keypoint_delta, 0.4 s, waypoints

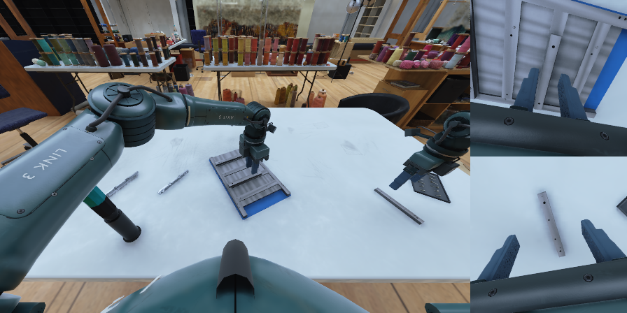R 544 395 319, -1 100 0, 94 1 33, 84. L 60 415 401, 0 100 0, 46 -1 -89, 27. Base. Head 0 42. Camera 487, 0 67 74, 100 0 0

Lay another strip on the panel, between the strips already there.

R548522503505500491499499506 L500500500500500500500500500 B500500500
